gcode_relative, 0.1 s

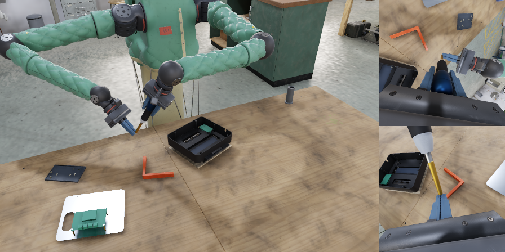R 611 -376 152, 54 46 -71, 64 -77 -1, 1. L 689 -311 292, -41 -34 -85, -65 -54 53, 34. Camera 1693 -548 913, -76 31 -57, 39 92 -2

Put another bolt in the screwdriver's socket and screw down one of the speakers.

T1 G91 G1 X0.2 Y-0.1 Z-0.4 A0.0 B0.0 C0.0 S0.3
T2 G91 G1 X0.0 Y0.0 Z0.0 A0.0 B0.0 C0.0 S0.1
